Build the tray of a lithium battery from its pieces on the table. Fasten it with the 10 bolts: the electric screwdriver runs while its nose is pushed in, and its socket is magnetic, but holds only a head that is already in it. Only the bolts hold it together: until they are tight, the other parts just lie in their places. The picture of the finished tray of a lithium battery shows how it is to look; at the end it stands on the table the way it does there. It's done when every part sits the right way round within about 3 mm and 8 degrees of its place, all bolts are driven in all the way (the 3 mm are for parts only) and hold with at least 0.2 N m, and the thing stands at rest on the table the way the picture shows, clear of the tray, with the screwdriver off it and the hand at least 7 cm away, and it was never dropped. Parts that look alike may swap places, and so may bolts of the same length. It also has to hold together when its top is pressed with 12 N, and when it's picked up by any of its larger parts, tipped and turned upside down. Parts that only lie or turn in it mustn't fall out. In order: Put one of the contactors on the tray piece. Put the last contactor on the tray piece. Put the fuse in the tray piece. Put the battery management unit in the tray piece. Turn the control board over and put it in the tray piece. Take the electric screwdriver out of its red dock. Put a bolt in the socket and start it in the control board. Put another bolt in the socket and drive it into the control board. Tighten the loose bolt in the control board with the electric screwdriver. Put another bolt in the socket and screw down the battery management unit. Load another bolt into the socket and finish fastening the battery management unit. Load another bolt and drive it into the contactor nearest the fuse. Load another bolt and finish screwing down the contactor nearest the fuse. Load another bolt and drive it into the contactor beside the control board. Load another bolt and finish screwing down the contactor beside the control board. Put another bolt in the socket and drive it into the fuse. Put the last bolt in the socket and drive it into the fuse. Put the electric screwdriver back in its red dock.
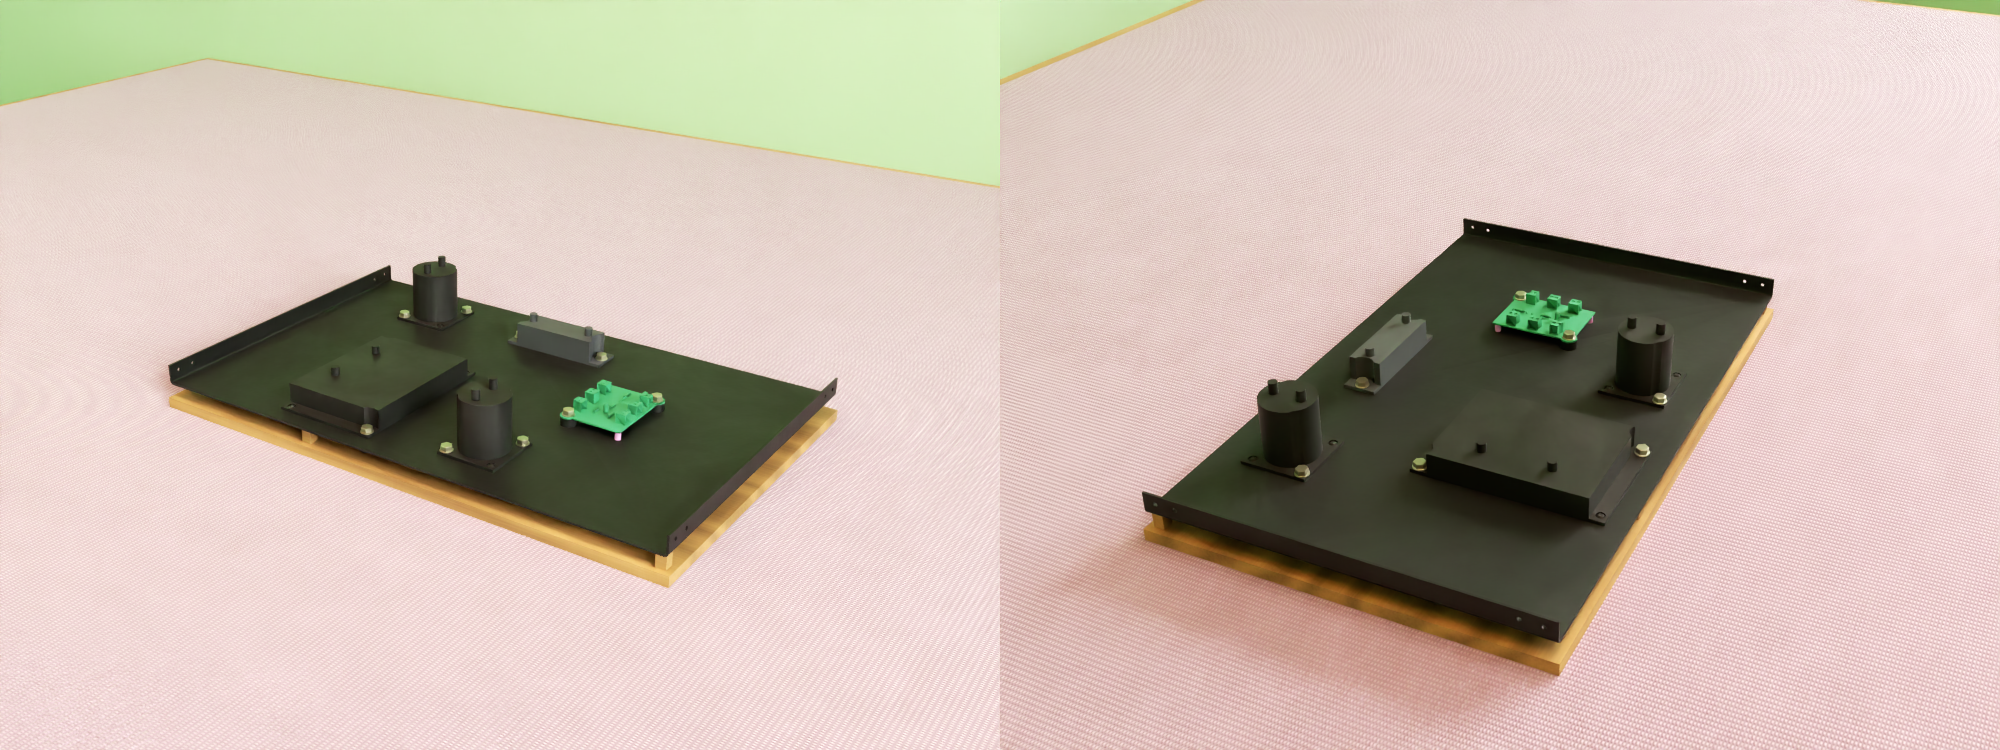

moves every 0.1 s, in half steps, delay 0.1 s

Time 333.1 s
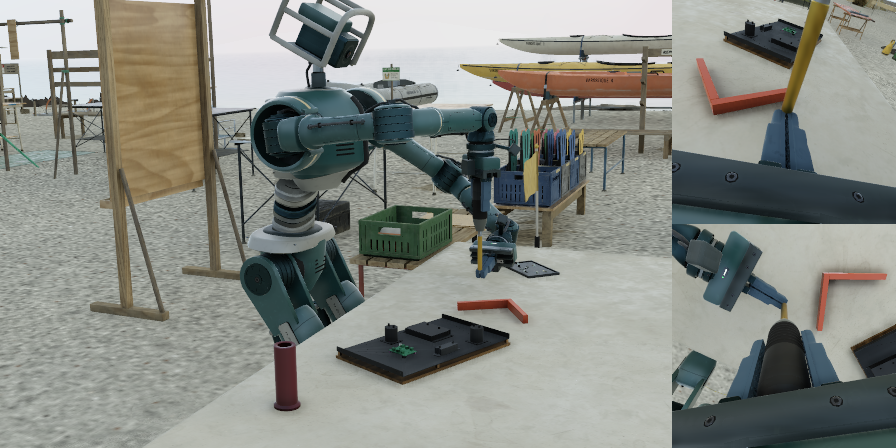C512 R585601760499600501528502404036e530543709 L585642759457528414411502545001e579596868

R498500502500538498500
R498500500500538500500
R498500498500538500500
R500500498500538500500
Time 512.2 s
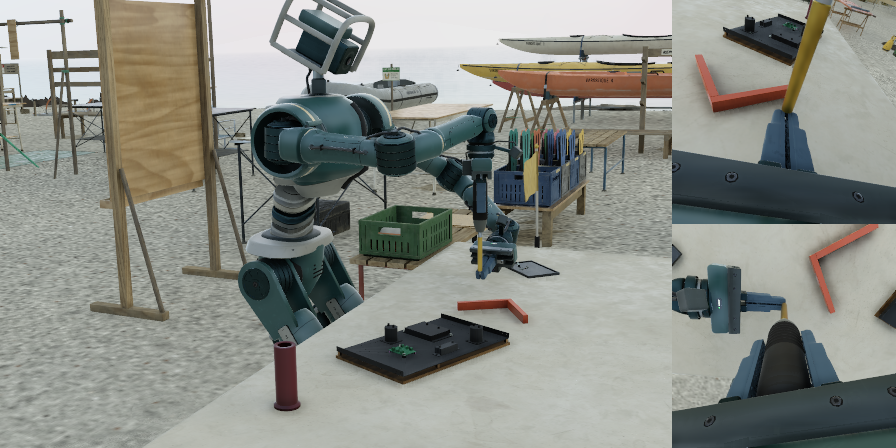C512 R585602760499600501483501402036e531559710 L585643759457530415411501546002e583595869

R502500498500538500500
R502500500500538500500
R500500500500536500500
R500500502500522500500
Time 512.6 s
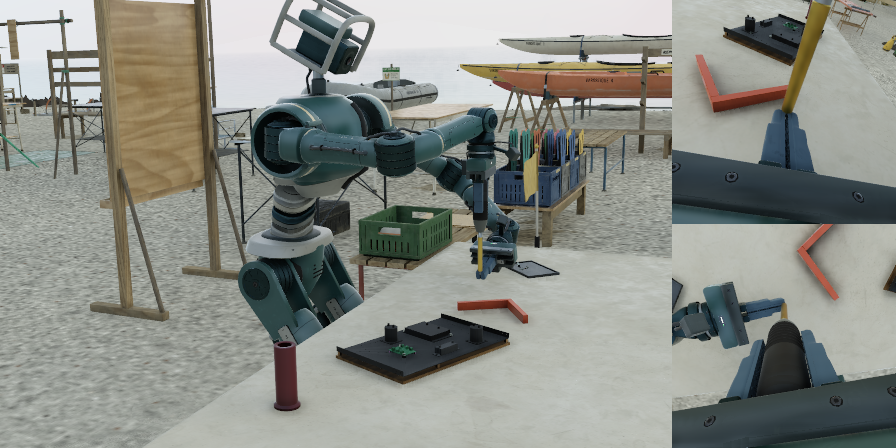C512 R586602759500600502456501410036e531560709 L585643759457530415411501546001e583595869

hold
R500500500500502498500
hold
hold
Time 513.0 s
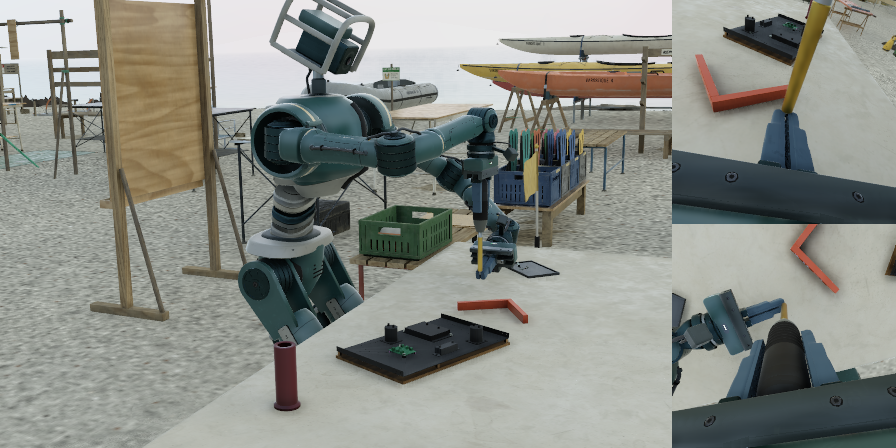C512 R585602760500600501447501415036e531560710 L585643759457530415411501546002e583595869

Re500490498
Le500502502
hold
hold
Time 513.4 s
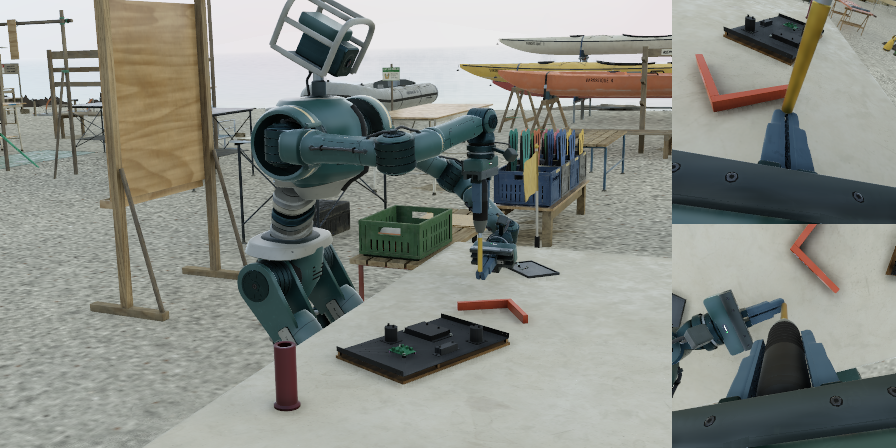C512 R585602759500600501447501415036e531559709 L585643759457530415411501546002e583596869

hold
hold
L500498500500500500514
L500498500500500500506
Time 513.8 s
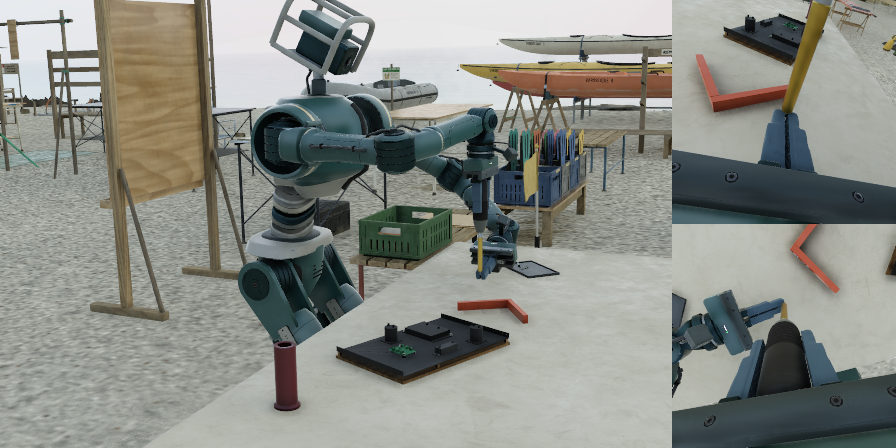C512 R585602759500600501447501415036e530558709 L585643759457530415411501546002e583596869

R500496502
R500484502
R500470502
R500462500
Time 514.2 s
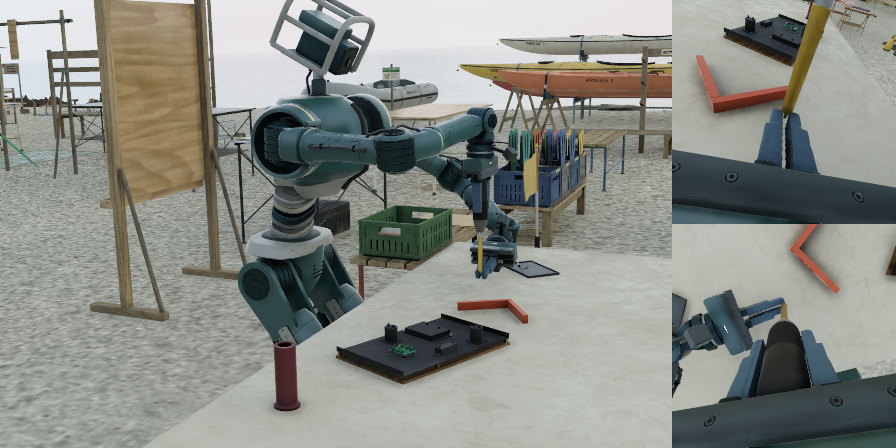C512 R585601760501600501447501415036e531558709 L585642759457530415411501546006e583595869

R500466500
R500478500e502480502
hold
hold
